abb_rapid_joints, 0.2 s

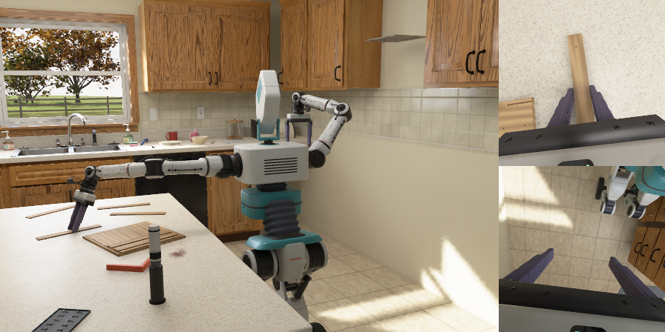R joints -12 136 36 90 -44 103 -153, 381 -334 312, 0 0 -100, 1 100 0, 128. L joints 55 95 -66 45 77 -72 -115, 186 894 16, -15 40 -91, 94 35 0, 37. Torso joints 203. Base. Camera -1856 887 594, 91 -37 -16, -38 -92 -1
T_ROB_R: MoveAbsJ [-12.4,135.5,36.4,90.4,-44.2,103.0,-153.5], vmax, fine, tool0;
T_ROB_R: g_MoveTo 128.0;
T_ROB_L: MoveAbsJ [54.6,95.0,-66.5,45.4,77.4,-72.2,-114.5], vmax, fine, tool0;
T_ROB_L: g_MoveTo 36.6;
Set_torso [202.5];
Set_base [0.0,0.0,0.0];

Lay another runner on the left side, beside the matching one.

T_ROB_L: MoveAbsJ [54.9,94.9,-65.6,45.2,76.6,-73.0,-114.8], vmax, fine, tool0;
T_ROB_L: g_MoveTo 0.4;
